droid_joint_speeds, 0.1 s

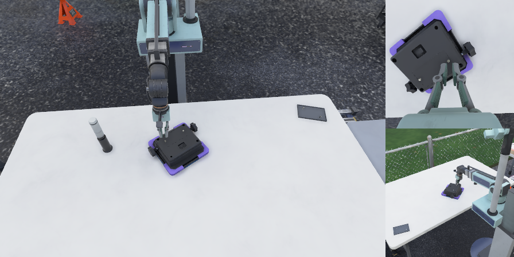R joints 0 82 40 40 -1 -68 0, 642 -8 123, 24 -1 -97, -1 -100 1, 12. Torso joints 685. Base. Camera 1258 71 949, -61 5 -79, 9 100 0

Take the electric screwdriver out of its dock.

[0.25, 0.32, -0.015, -0.015, -0.01, -0.23, 0.02, 0.82, 0.000, 0.000, 0.000, 0.00]
